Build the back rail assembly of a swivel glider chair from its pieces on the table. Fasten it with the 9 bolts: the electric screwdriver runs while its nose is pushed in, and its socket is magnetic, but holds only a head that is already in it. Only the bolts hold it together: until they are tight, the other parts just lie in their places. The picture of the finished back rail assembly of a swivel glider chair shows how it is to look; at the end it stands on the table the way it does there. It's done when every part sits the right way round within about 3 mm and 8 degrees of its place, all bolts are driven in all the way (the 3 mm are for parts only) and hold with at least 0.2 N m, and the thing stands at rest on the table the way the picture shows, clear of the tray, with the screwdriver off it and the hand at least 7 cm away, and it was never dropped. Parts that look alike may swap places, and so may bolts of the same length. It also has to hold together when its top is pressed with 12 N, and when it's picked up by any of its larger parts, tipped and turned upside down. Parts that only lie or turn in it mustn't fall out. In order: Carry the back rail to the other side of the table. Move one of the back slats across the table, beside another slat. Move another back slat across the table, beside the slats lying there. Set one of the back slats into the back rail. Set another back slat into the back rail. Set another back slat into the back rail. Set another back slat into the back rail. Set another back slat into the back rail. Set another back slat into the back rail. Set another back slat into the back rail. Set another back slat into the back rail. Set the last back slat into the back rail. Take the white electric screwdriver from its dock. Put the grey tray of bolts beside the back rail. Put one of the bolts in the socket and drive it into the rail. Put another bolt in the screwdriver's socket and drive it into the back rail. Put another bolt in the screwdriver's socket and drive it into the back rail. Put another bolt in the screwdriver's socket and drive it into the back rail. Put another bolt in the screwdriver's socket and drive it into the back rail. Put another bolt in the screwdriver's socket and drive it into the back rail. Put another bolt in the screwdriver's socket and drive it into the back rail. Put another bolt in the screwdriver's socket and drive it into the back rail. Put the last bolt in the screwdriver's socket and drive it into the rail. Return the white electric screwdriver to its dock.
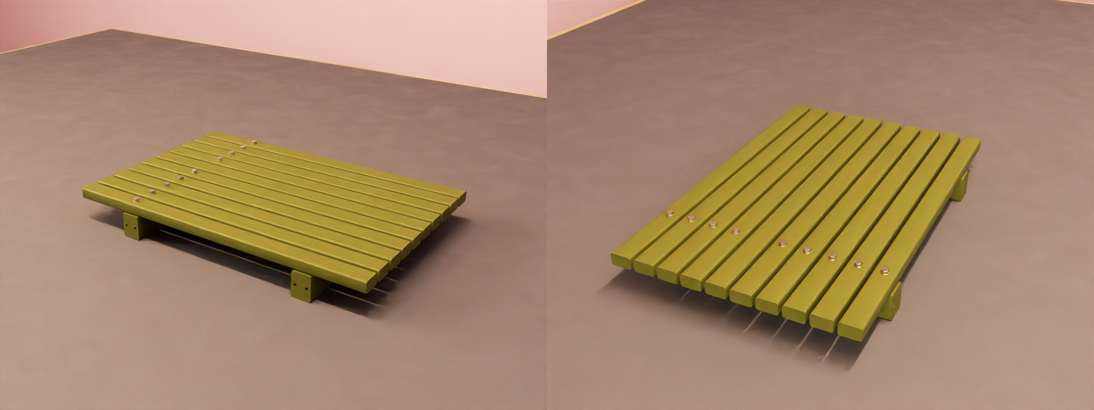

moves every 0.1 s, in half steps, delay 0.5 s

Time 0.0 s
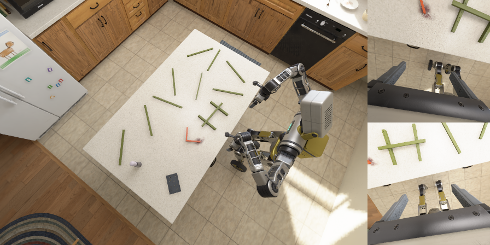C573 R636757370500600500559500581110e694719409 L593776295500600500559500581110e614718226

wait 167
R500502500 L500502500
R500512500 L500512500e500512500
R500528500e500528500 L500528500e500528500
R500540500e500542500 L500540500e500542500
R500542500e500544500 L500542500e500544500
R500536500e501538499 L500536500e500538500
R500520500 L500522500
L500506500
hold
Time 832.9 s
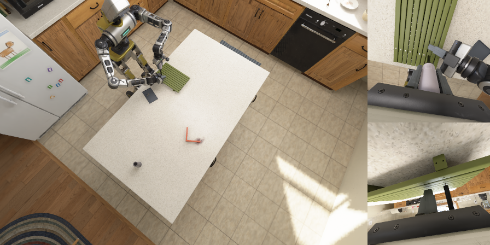C573 R463833470559558557431500572000e367776416 L454803475500600500441500419034e470758544

L500510500
hold
L500508500
hold
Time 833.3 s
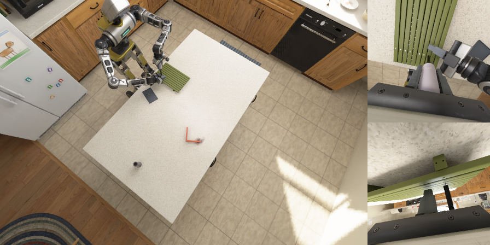C573 R463833470559558557431500572000e367776416 L454803475500600500441500419034e470758544

hold
hold
L500510500
hold
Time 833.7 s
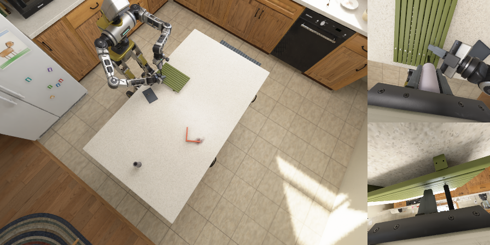C573 R463833470559558557431500572000e367776416 L454803475500600500441500419034e468764543

hold
hold
hold
hold
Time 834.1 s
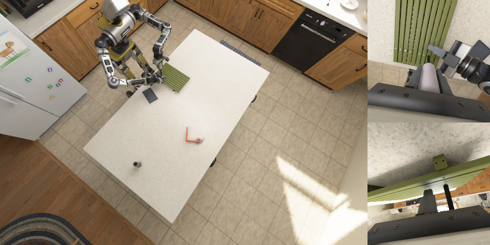C573 R463833470559558557431500572000e367776416 L454803475500600500441500419034e468764543

hold
hold
hold
L499510501
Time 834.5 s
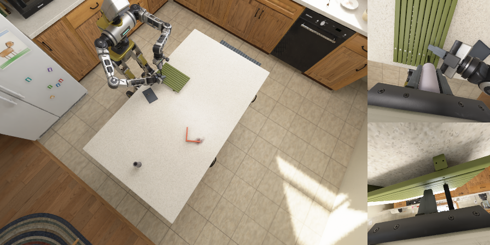C573 R463833470559558557431500572000e367776416 L454803475500600500441500419034e468764543

hold
L500510500
hold
L499510499
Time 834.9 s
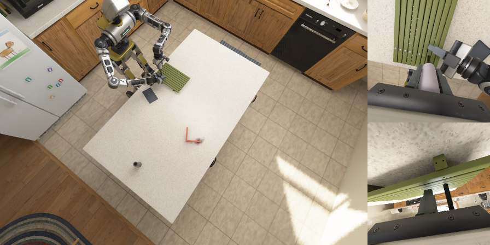C573 R463833470559558557431500572000e367776416 L454803475500600500441500419034e468764543

hold
hold
L500510500
hold
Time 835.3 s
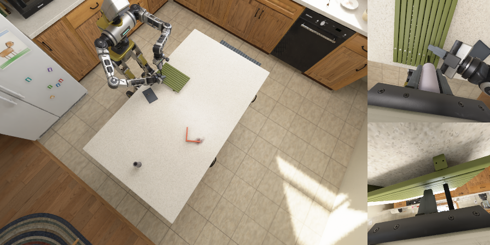C573 R463833470559558557431500572000e367776416 L454804475500600500441500419034e469764544

L500508500
hold
hold
hold
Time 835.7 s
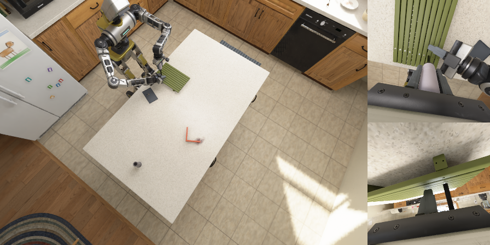C573 R463833470559558557431500572000e367776416 L454804475500600500441500419034e468764543

hold
hold
hold
hold
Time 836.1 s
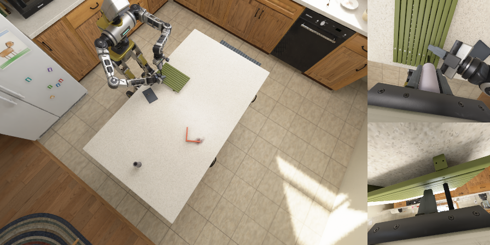C573 R463833470559558557431500572000e367776416 L454804475500600500441500419034e468764544

hold
hold
hold
L500510500
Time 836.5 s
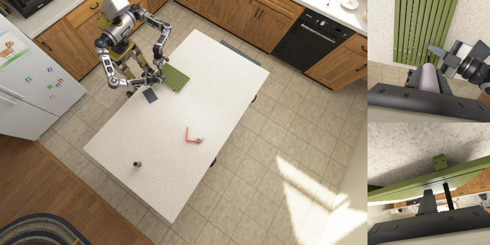C573 R463833470559558557431500572000e367776416 L454804475500600500441500419034e468764544

hold
hold
hold
hold
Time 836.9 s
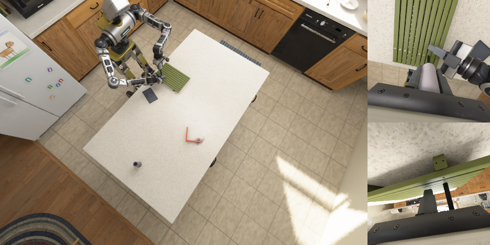C573 R463833470559558557431500572000e367776416 L454804475500600500442500418034e469764544

hold
hold
hold
Le496518499
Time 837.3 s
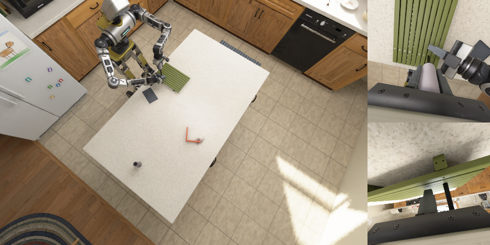C573 R463833470559558557431500572000e367776416 L454804475500600500441500419034e468764544

hold
R500504500
R501508499
R501508499 L499504499
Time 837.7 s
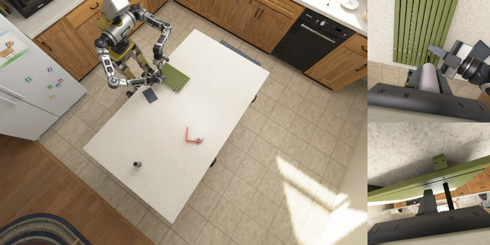C573 R463833470559558557431500572000e367776416 L454804475500600500441500419034e469764544

R501504499 L499500499e503490503
L499496499
L499494499e506484503
L499488499
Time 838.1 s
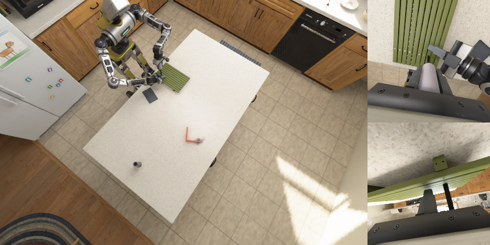C573 R463834470559558557431500572000e367776416 L454804475500600500441500419034e468766543

R499504499 L499482499e504478501
L499482499
hold
hold
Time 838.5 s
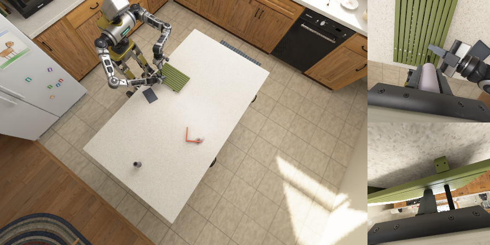C573 R463834470559557557431500572000e367776417 L454803475500600500441500419034e468764543

hold
hold
hold
R499502501 L500496500
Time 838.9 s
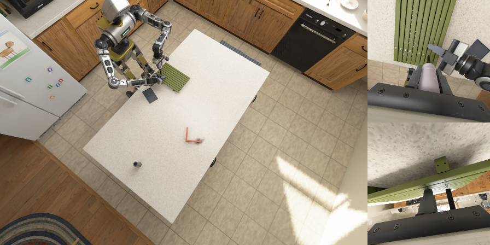C573 R463834470559557557431500572000e367777416 L453801475499600500441499419034e469760543

R499498501 L501490501
R497490497500500500514 L501480501e501476501
R486466486500500500510 L501462501e503456503
R475452474496496499500e466472480 L501450499e500448500
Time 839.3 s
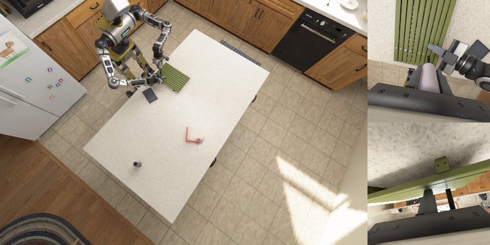C573 R463834470559557557431500572000e367777416 L453801475499600500441500419034e469760543

R467456468486486491500 L506446497
R467466468473474484500 L511444495e494452497
R472478474458458477500 L510442496e494446500
R475494480447446471500 L510446499
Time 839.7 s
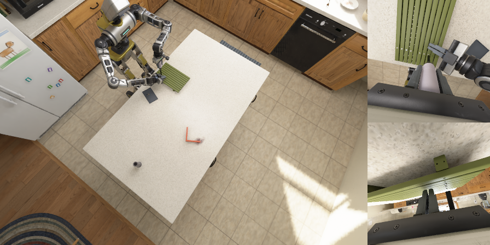C573 R462830469559557557431500572011e365774416 L454796475499600500441499419034e469755544

R479502481442442467500 L513450496
R478504480442442467500 L513458496e492466497
R479502478444442468500 L509468497
R482500479445440469500 L506478500e494474503
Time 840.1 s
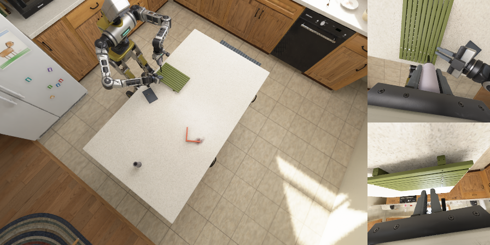C573 R456823462556561556422517560010e359771412 L455786474499600500441500419034e469748543

R480502480448436472500 L503488500
R479502478452432474500e497486497
R476502478454428475500
R473504478454428478500
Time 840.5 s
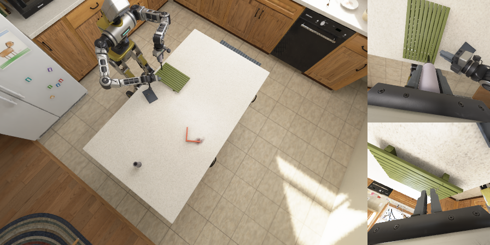C573 R450823457548572549417556500010e356768411 L458776473499600500441500419034e467738543

R475506480454428478500
R476506478454428478500
R478506477456428478500
R479504476459426481500e497488497
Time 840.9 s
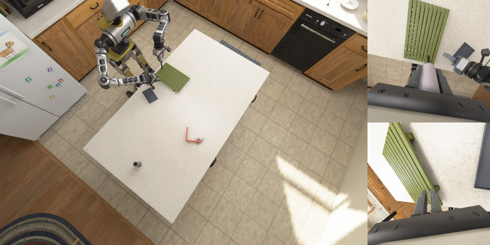C573 R445824453541580544445560441010e355766410 L458774473499600500441500419034e467736543

R478506477463422485500
R476508478465420490500
R478508480466420491500
R478508480468418490500e506490500
